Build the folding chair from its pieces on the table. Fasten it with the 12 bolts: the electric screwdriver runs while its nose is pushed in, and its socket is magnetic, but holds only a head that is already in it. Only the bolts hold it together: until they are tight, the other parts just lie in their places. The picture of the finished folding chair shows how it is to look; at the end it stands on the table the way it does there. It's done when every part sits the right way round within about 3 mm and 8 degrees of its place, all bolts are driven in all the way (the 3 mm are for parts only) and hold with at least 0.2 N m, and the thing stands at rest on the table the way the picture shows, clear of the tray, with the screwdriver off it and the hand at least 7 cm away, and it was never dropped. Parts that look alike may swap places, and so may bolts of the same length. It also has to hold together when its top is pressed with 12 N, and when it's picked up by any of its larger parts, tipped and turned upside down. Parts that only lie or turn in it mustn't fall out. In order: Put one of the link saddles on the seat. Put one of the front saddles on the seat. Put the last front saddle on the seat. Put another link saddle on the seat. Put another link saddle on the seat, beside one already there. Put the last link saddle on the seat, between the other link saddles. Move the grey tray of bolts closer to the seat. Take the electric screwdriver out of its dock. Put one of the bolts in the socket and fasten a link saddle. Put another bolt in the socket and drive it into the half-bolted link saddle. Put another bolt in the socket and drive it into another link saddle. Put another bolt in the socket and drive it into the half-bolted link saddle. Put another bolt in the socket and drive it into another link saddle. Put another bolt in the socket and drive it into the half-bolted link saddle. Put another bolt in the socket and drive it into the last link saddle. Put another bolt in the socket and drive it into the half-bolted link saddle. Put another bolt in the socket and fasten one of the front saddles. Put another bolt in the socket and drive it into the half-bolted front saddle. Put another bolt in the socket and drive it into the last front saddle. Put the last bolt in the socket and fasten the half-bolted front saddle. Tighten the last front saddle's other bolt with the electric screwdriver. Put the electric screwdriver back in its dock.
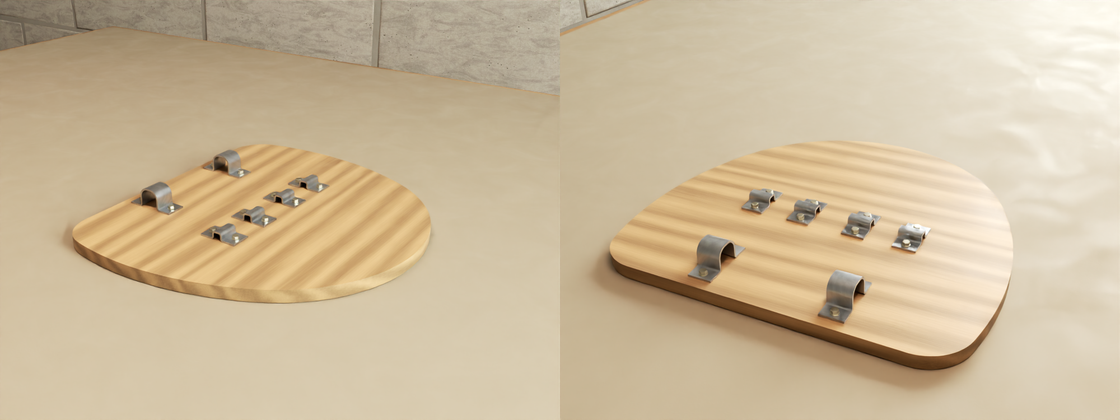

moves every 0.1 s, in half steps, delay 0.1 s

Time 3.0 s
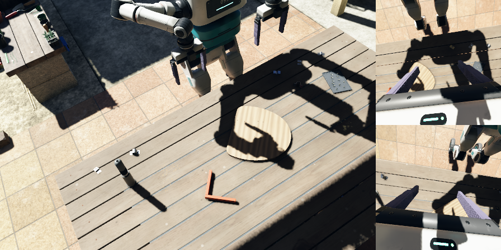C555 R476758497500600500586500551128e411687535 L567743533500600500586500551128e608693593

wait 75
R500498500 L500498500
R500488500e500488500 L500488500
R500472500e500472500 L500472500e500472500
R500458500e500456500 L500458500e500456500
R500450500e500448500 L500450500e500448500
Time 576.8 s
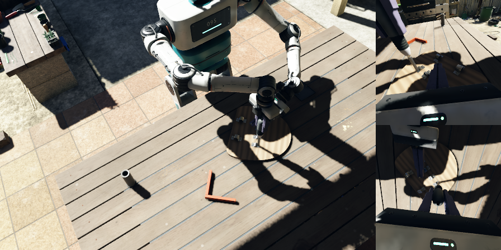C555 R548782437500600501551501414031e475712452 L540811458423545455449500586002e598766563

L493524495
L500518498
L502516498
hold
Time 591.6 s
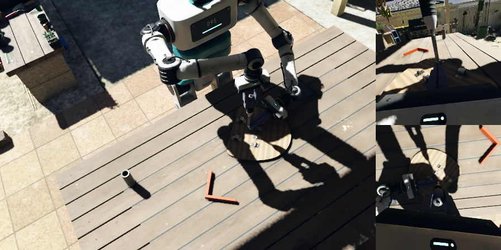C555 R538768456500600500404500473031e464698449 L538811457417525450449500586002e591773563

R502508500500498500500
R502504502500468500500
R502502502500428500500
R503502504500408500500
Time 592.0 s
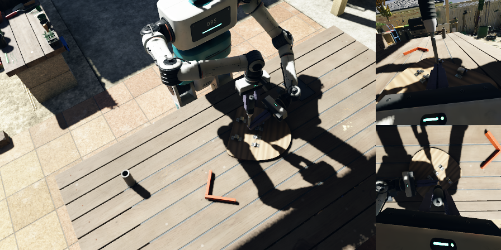C555 R539770456500600500410500457031e464700449 L538812457417526450449500586002e591773563

R503502504500404500500
R503502504500404500500e502504500
R500502502500404500500
R501502504500402500500
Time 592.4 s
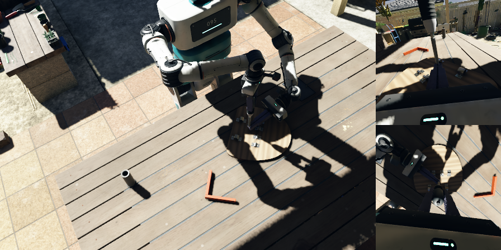C555 R540770457500600500461500408031e465701449 L538812457417526450449500586002e591773563

R499504504500402500500 L500496500
R498502502500404500500
R498502502500406500500
R498504500500436500500
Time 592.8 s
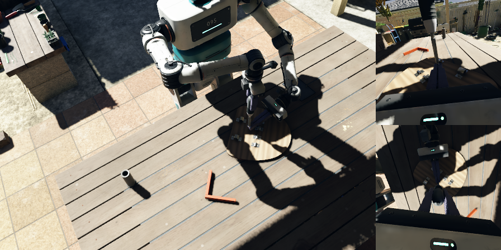C555 R540770457500600500533500405031e465703449 L538811457417526450449500586002e591773563

R498504500500474500500
hold
hold
hold
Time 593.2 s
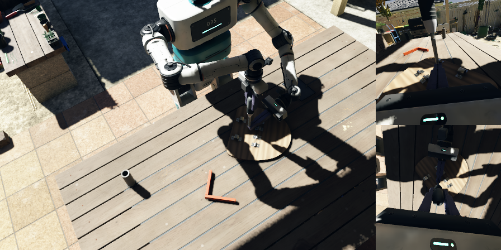C555 R540770457501600500551500414031e465704448 L538811457417526450449500586001e591773563

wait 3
R500502500500524502500
R500502500500562502500
R500502500500588500500
R500502498500598500500
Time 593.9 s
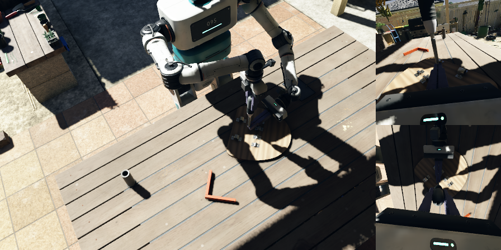C555 R540770457500600500532500405031e465704449 L538811457417525451449500586001e591773563

R500502498500600500500e498488502
R499502496500598500500
R497500496500596500500
R497500496500598500500
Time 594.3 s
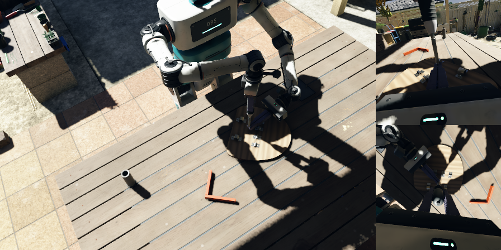C555 R539770456500600501452500412031e465701449 L538811457417525450449500586001e591773563

R498502498498598500500
R496502499498596500500
R496502501500574500500
R498502500500536500500
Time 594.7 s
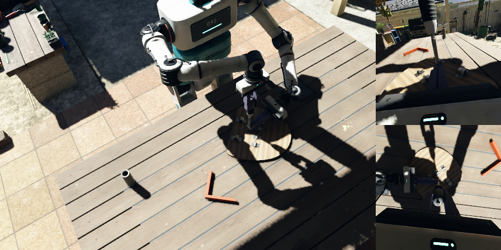C555 R539770456500600500409500458031e464700449 L538811457417525450449500586001e591773563

hold
hold
hold
hold
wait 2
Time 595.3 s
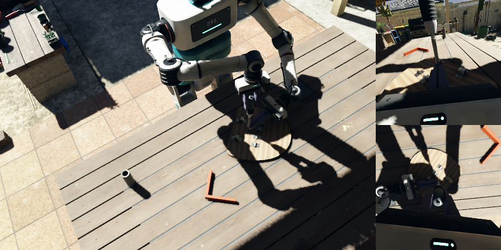C555 R539770456500600500404500473031e464700449 L538811457417525450449500586002e591773563

hold
R500500500
R500498502500488500500
R502498502500458500500
R502500502500430500500
R502500502500420500500
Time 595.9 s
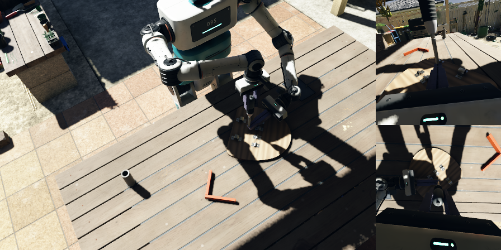C555 R539770456500600500412500453031e464700449 L538811457417525450449500586002e591773563

R500500502500420500500
R500500502500420500500e502502500
R502500502500432500500
R500498502502464500500
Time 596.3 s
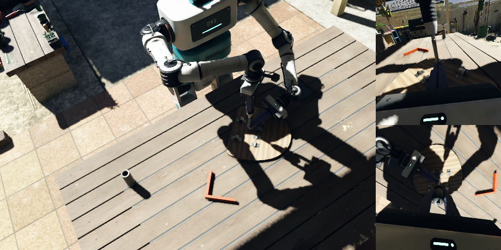C555 R539770457500600500454500411031e464701449 L538811457417525450449500586001e591773563

R500498502500490500500
hold
hold
R500498500502500500500
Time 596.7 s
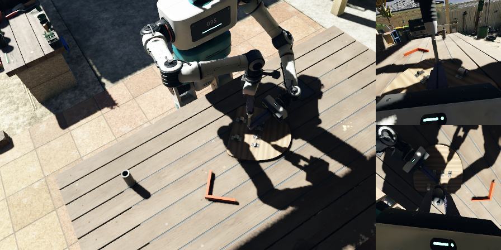C555 R539770457500600499462500407031e465701449 L538811457417525450449500586002e591773563

R500496498502506500500
R500492498502522500500
R498488498500542500500
R498488498500564500500 L500502502500500500500
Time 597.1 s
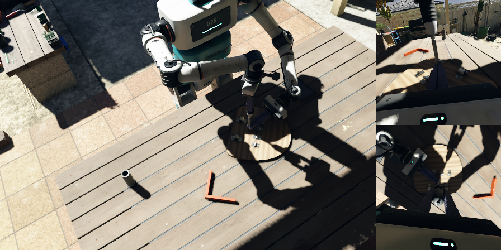C555 R539770456500600500452500412031e464701449 L538810457417524450449500586002e591773563

R500488498500580502500
R499490496500582502500 L500502500
R498494498500572500500
R498496498500556500500
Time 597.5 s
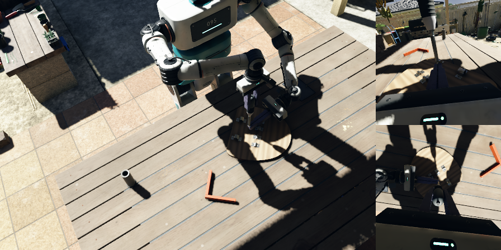C555 R539768456500600500412500452031e465699449 L538811457417524450449500586001e590773563

R498496498500536500500
R500496498500516500500
hold
hold
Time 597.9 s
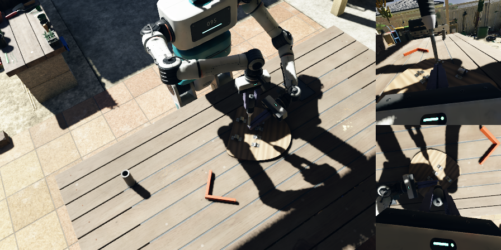C555 R539767456500600501404500473031e464698449 L538811457417524450449500586002e590773563

hold
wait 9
R498500502
R498510502
R498516502
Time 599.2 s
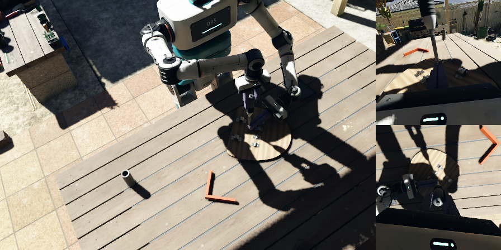C555 R539768456500600501404500473031e464698449 L538811457417524450449500586002e590773563

R500512500
R502506500500488500500
R502504502500452500500
R502502502498420500500
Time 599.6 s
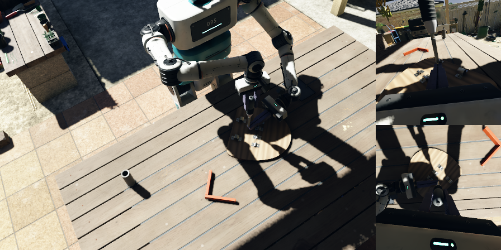C555 R539770456500600501406500465031e464700449 L538812457417525450449500586002e590773563

R503502504500406500500
R503502504500404500500e502504500
R503502504500402500500
R501502504502402500500
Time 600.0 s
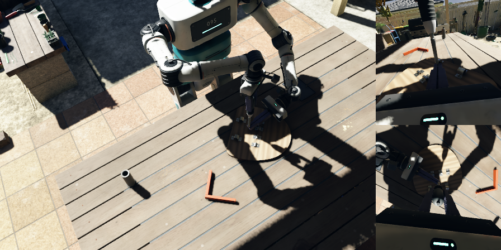C555 R539770456500600499451500413031e465701449 L538811457417525451449500586002e590773563

R499502504502404500500
R499502504500404500500
R499502506500402502500
R499502506500414502500
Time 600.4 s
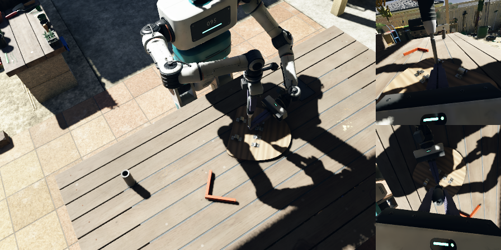C555 R540770457501600500522499403031e465703449 L538811457417525451449500586001e590773563

R499502504502452502500
R498504502
hold
R498502500500500500500
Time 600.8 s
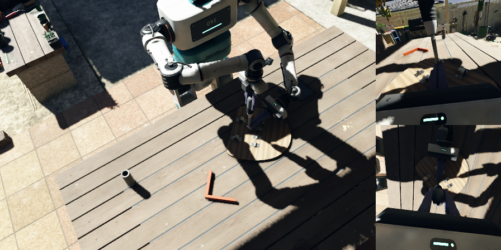C555 R540770458500600500551500414031e465704448 L538811457417525451449500586001e590773563

R498502500
hold
hold
R500502500500508500500
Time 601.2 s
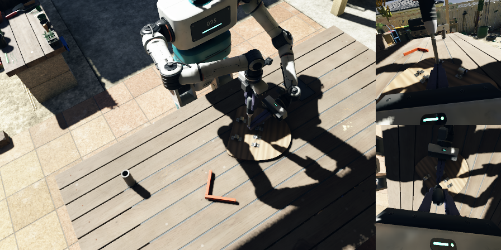C555 R539770458500600500551500414031e465704448 L538811457417525450449500586002e590773563

R500502500500542500500
R502502498500578500500
R502502498500596500500
R499502496500600500500e500488502
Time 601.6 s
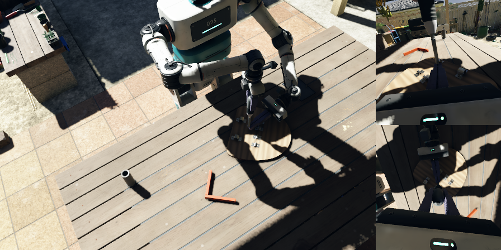C555 R540770457500600500515500401031e465704448 L538811457417525450449500586002e590773563

R499500496500598500500
R499500496500598500500
R497502496500598500500
R498502498500598500500
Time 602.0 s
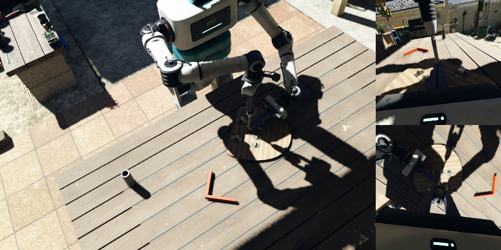C555 R539770456500600500444500417031e465701449 L538811457417525450449500586002e590773562

R496500499500596500500
R495500497500590500500
R498500498500556500500
R498500500498520502500
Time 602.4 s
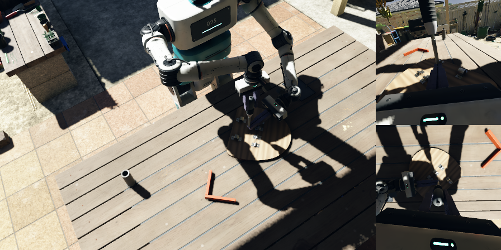C555 R539770456500600501405501470031e464700449 L538811457417525450449500586002e590773562

R500500502
hold
R498500500500500500500
hold
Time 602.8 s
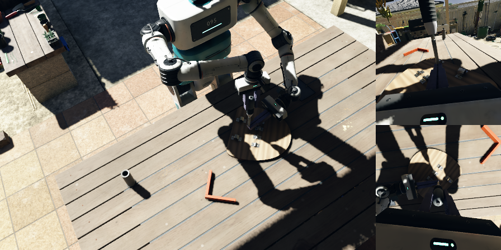C555 R539770456500600500404500473031e464700449 L538811457417525450449500586002e590773562

R500500500
hold
hold
hold
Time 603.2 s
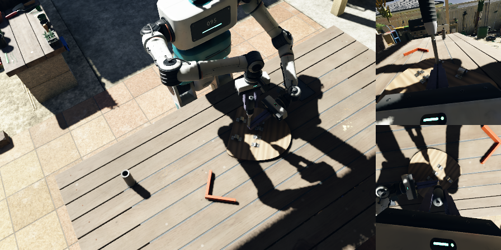C555 R539770456500600500404500473031e464700449 L538811457417525450449500586002e590773562

R498500500
R498498500500482500500
R500498500500450502500
R502498502500426502500
R503498504500420500500
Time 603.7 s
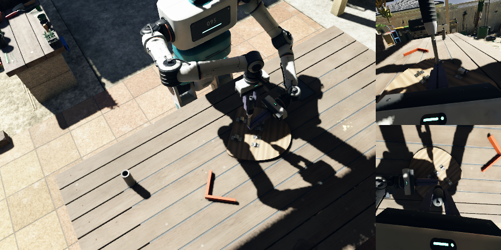C555 R539770456500600500413500451031e464700449 L538811457417525450449500586002e590773563

R503498504500420500500e502500502
R501498504500420500500
R500498502500438500500
R500498502500470500500
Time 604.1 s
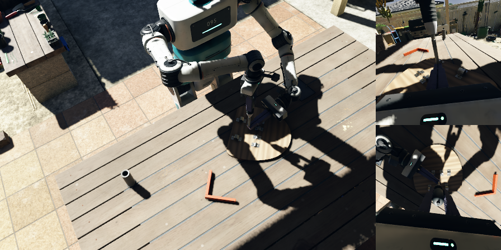C555 R539770457500600500455500410031e464701449 L538811457417524450449500586001e590773563

hold
hold
R500498500500500502500 L500500500
hold
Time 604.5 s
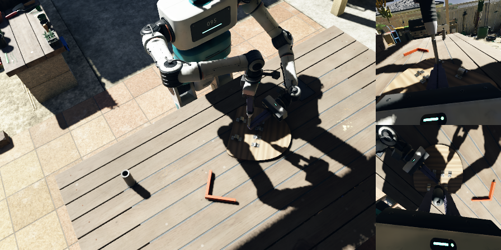C555 R539770457500600500462500407031e464702449 L538811457417524450449500586001e590773563

hold
hold
R500496500500510500500
R498492500500526500500
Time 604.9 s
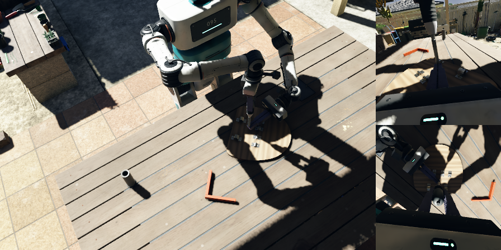C555 R539770457500600500460500408031e465701449 L538811457417524450449500586001e590773563

R498490498500546500500
R498488498500568500500
R498488498500580502500
R498490498500582502500
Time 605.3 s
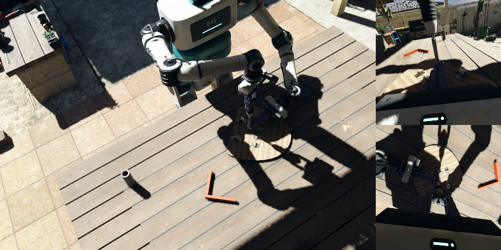C555 R539769456500600500428500431031e464700449 L538811457417524450449500586002e590773563

R498494498500570500500
R500496498500550500500
R500498498500530500500
R500498500500514500500
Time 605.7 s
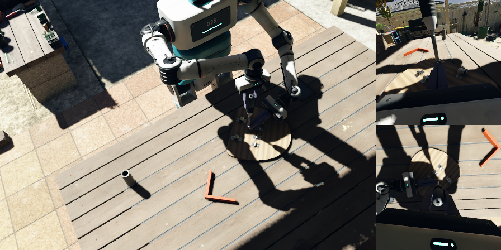C555 R539768456499600500405500470031e464699449 L538811457417524450449500586002e590773563

hold
hold
hold
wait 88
R502504500
